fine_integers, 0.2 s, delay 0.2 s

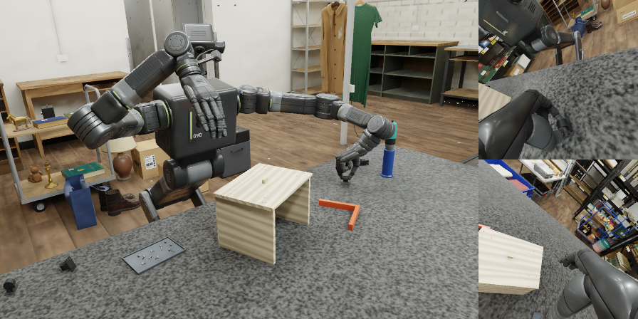R 473 -193 339, 0 0 -100, 100 0 0, 96, tips 15 -12 123, 21 106 124, 4 106 125, -13 107 122, -28 104 102. L 468 371 39, 0 0 -100, 75 66 0, 3, tips 15 -34 123, 16 -60 125, 7 -45 63, -10 -43 56, -22 -42 51. Base. Camera 1287 -656 600, -77 52 -35, 57 82 -4
47316,-19347,33929,-22212,-22189,44,9600,1497,-1195,12309,2111,10564,12424,396,10617,12531,-1254,10667,12163,-2815,10435,10223,46778,37091,3853,12964,28611,-81,318,1516,-3424,12322,1633,-5992,12453,656,-4492,6285,-1035,-4282,5585,-2195,-4155,5108,0,0,0

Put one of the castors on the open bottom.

47299,-19335,33945,-22216,-22194,36,9600,1493,-1193,12310,2112,10562,12425,394,10616,12531,-1256,10666,12164,-2816,10434,10224,48567,30920,9890,9458,29957,-81,0,1642,-4468,12008,1755,-4924,12085,653,-4501,6288,-1076,-4276,5537,-2150,-4143,5130,0,4,-1
